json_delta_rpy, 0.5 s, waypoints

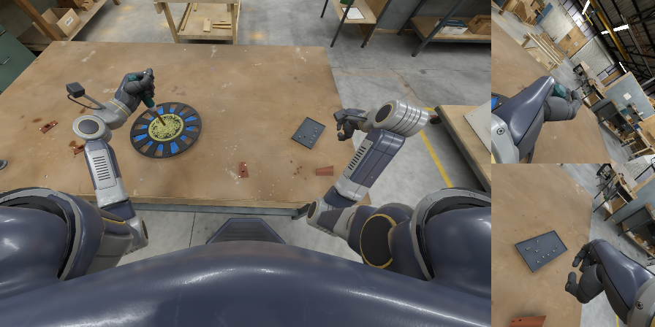R 452 -333 872, 0 0 -100, 98 -18 0, 4, tips 17 33 106, 18 61 108, 7 44 74, -9 40 66, -21 39 60. L 557 269 1011, 42 -91 -2, -91 -42 -5, 0, tips 34 -65 101, 20 -41 66, 5 -39 66, -9 -34 62, -22 -32 59. Base. Head 0 64. Camera 95 1 1352, 44 0 -90, 0 -100 0

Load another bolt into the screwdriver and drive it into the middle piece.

{"right": {"position": {"x": 0.2, "y": 0.4, "z": 0.2}, "rotation": {"roll": -0.2, "pitch": -0.1, "yaw": 0.0}, "thumb": {"thumb_x": 0.0, "thumb_y": -0.2, "thumb_z": 0.0}, "index": {"index_x": -0.2, "index_y": -0.4, "index_z": -0.7}, "middle": {"middle_x": -0.5, "middle_y": -0.1, "middle_z": 0.0}, "ring": {"ring_x": -0.2, "ring_y": 0.2, "ring_z": -0.6}, "little": {"little_x": 0.2, "little_y": 0.0, "little_z": 0.1}}, "left": {"position": {"x": 9.8, "y": 41.2, "z": -31.6}, "rotation": {"roll": 0.3, "pitch": 0.2, "yaw": 4.8}, "thumb": {"thumb_x": -0.6, "thumb_y": -2.0, "thumb_z": -1.0}, "index": {"index_x": 0.9, "index_y": -6.0, "index_z": -10.0}, "middle": {"middle_x": 1.2, "middle_y": -6.0, "middle_z": -11.0}, "ring": {"ring_x": -0.8, "ring_y": -8.9, "ring_z": -6.0}, "little": {"little_x": -1.0, "little_y": -10.0, "little_z": -8.0}}, "base": {"forward": 0.2, "left": -0.4, "turn_left": 0.0}, "head": {"pan": -0.1, "tilt": -0.1}}
